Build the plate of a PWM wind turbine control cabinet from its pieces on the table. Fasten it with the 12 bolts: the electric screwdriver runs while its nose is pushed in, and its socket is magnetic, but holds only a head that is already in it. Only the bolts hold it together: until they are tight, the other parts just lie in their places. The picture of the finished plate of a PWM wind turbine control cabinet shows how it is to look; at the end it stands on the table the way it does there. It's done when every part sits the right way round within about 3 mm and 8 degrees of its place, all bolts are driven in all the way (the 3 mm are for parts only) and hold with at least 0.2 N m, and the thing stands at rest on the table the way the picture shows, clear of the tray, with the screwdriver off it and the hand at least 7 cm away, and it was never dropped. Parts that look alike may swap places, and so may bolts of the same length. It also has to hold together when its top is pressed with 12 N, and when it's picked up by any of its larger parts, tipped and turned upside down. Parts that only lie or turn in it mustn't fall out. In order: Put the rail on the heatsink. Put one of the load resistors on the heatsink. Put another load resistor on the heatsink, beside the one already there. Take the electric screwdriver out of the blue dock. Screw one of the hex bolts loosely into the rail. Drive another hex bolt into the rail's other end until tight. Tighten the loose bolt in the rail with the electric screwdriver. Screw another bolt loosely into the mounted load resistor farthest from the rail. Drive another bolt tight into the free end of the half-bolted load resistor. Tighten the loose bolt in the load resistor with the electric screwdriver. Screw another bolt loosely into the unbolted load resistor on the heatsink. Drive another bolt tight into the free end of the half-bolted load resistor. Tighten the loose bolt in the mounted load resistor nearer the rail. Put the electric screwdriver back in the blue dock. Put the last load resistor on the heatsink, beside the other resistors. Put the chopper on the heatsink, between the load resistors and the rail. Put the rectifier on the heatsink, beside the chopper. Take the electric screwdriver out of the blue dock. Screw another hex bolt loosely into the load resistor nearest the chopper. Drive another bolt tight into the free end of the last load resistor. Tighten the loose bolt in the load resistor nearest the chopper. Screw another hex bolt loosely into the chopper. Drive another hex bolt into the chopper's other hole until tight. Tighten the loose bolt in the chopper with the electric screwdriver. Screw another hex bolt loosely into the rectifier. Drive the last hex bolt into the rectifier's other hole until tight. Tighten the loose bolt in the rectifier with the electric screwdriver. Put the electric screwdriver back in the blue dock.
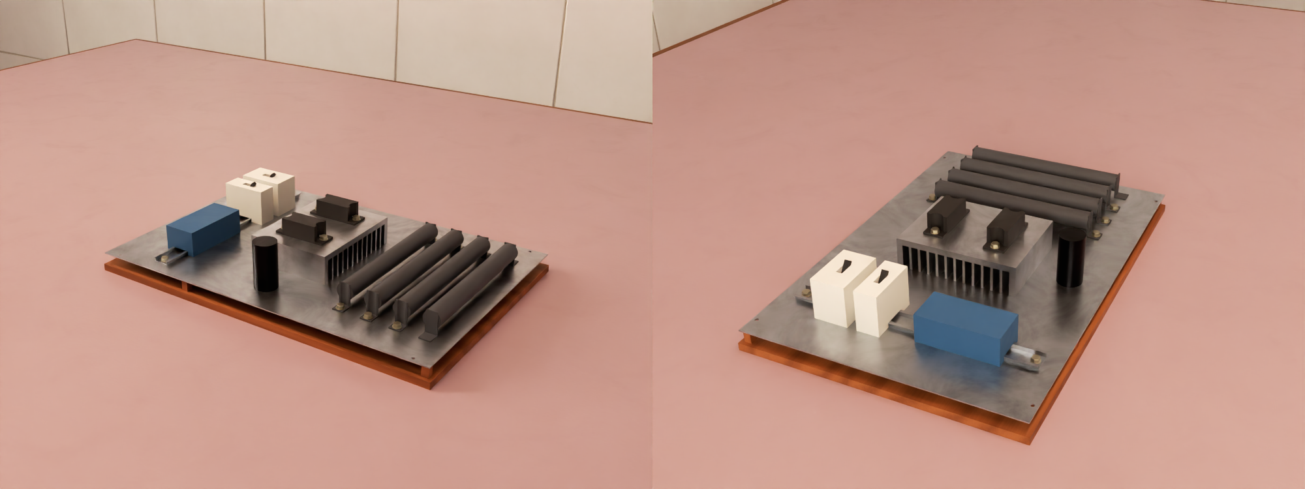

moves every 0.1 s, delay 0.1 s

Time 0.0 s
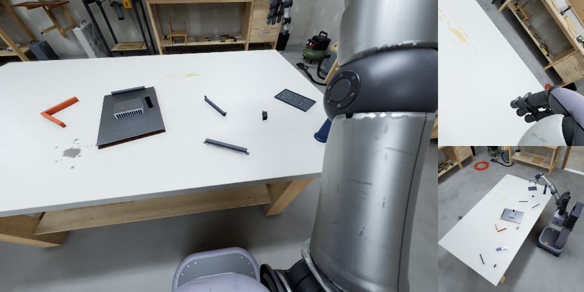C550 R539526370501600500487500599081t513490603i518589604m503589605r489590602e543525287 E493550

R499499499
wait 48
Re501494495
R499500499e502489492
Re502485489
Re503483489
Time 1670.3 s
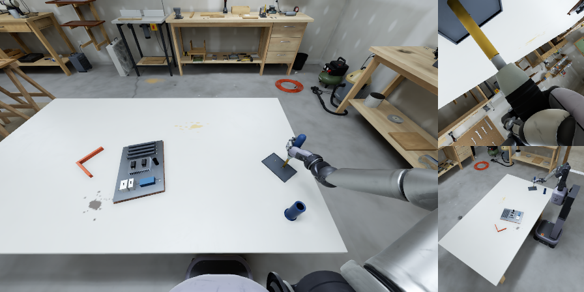C550 R586628360533507594407518531000t514555598i517560605m504532602r490544600e599558268 E500550

R494498502500480500500
R493499502500476500500
R492500501499474500500
R491499501499473500500
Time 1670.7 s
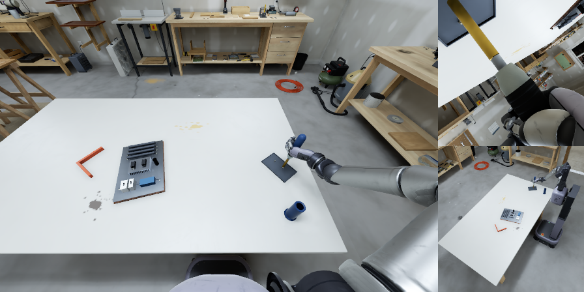C550 R584628361515506599403518514000t514555598i517560605m504532602r490544600e598558270 E500550

R491499501499473500500
R491499500499473500500
R490499500499473500500
R491499499499473500500
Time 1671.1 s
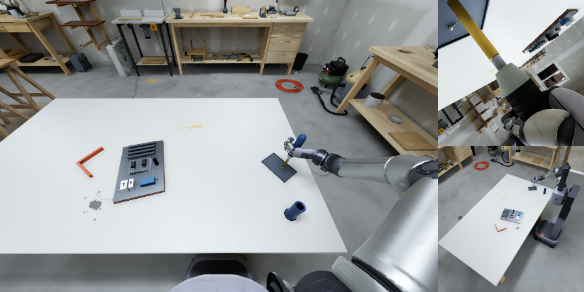C550 R581628361486507599403518485000t514555598i517560605m504532602r490544600e594560277 E500550

R491499499500475500500
R493499498500479500500
R494499498500484500500
hold
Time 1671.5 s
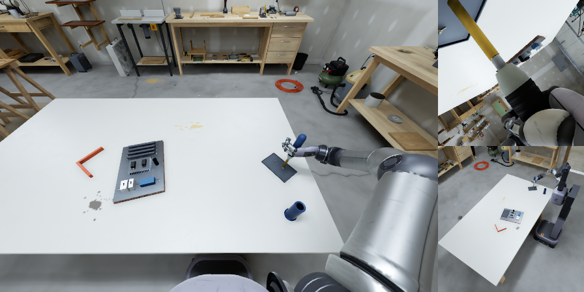C550 R578628361459507591411518458000t514555598i517560605m504532602r490544600e590567284 E500550

R497500498
R498501499
R498501499
R499501499
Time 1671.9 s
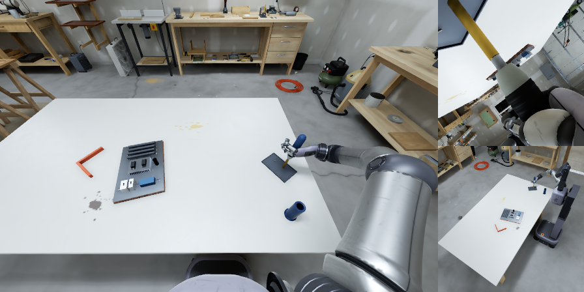C550 R577628361452507587415518451000t514555598i517560605m504532602r490544600e588570286 E500550

R500501499
R501501499499504499500
R502500500500508500500
R503500499500515500500
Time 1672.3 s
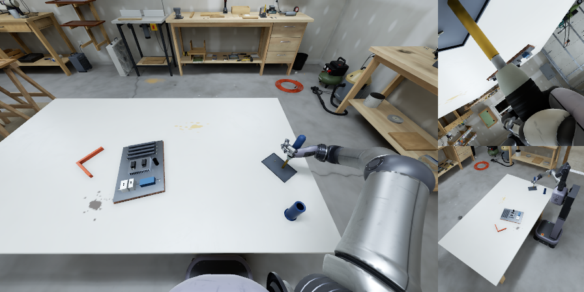C550 R577629361452507588414518452000t514555598i517560605m504532602r490544600e588570286 E500550

R505500499500520500500
R506499499500524499500e515480478
R507499499499526499500
R507499499499526500500
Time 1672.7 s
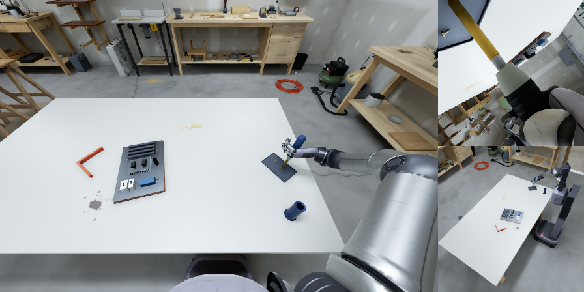C550 R579629361470507595407518469000t514555598i517560605m504532602r490544600e591565282 E500550

R507499498500526500500
R507499497500526500500
R506499496500526500500
R505499496499526500500
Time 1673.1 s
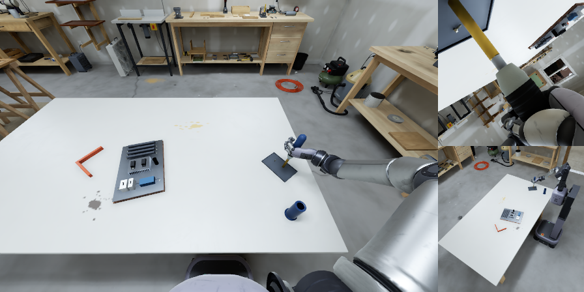C550 R583628361499507600402518498000t514555598i517560605m504532602r490544600e596560274 E500550

R504499496499525500500
R503499496499521500500e512505482
R501499496499515500500
R500499497499509500500
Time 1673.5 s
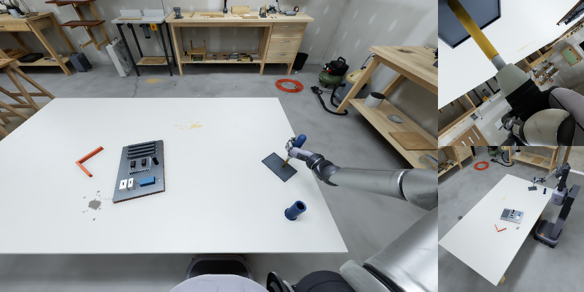C550 R586628360526507596405518525000t514555598i517560605m504532602r490544600e600560267 E500550

R499498498
R499496500
R499494500
hold
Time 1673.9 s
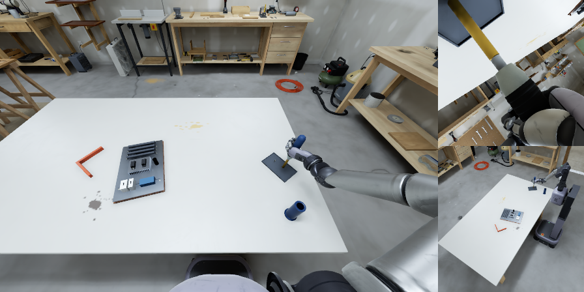C550 R586629360534507594407518532000t514555598i517560605m504532602r490544600e601561265 E500550

hold
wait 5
R499498500
R499497500
R498497500500497500500
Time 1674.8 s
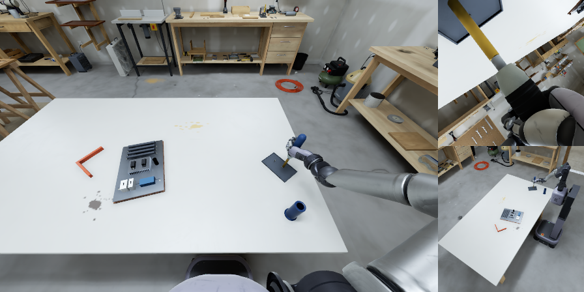C550 R586628360534507594407518532000t514555598i517560605m504532602r490544600e601560265 E500550

R497498500500493500500
R496498501500486500500
R494499502500480500500
R493499502500476500500
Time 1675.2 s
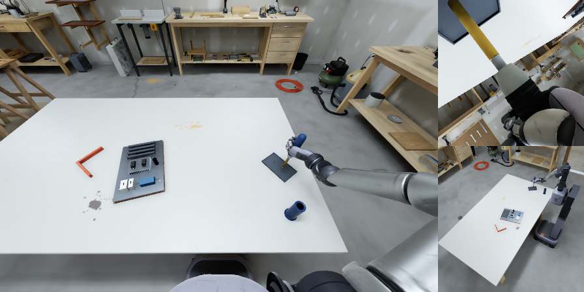C550 R586627360528507596405518526000t514555598i517560605m504532602r490544600e601560266 E500550

R491500501499474500500
R491500501499474500500
R491500500499473500500
R491499500499473500500
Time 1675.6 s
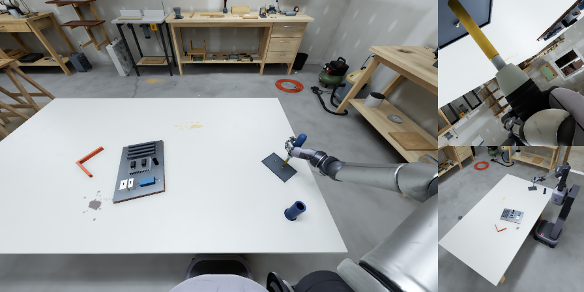C550 R583627361501506600402518500000t514555598i517560605m504532602r490544600e597559272 E500550

R491499499499473500500
R490499499499473500500
R491499498499474500500
R492499498499478500500
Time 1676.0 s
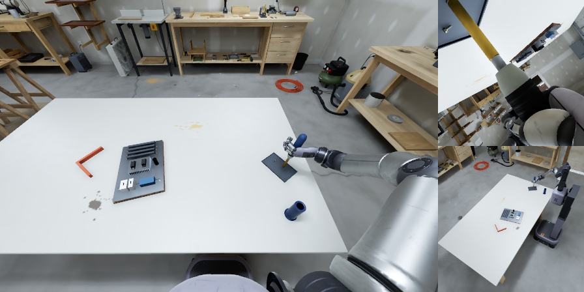C550 R580627361472507596406518471000t514555598i517560605m504532602r490544600e593563280 E500550

R494499498500484500500
R496499498500490500500
hold
R499501499
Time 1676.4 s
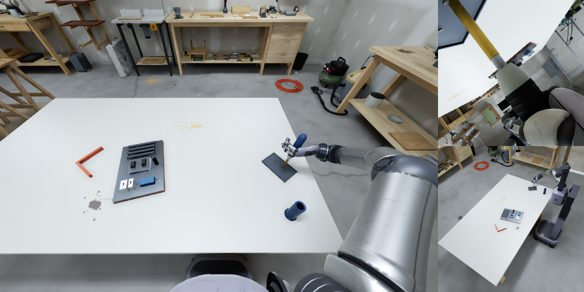C550 R577628361453507588414518452000t514555598i517560605m504532601r490544600e589569285 E500550

R499502499
hold
R499501499500501499500
R498501501500503499500
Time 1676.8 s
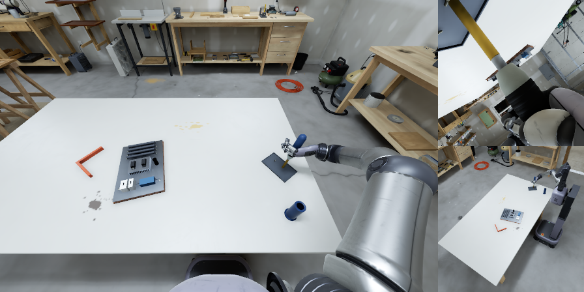C550 R577628361451507587415518451000t514555598i517560605m504532601r490544600e589570286 E500550

R497500503500507500500
R494500507500513500500
R492500510500519500500e508484489
R490499512500523500500
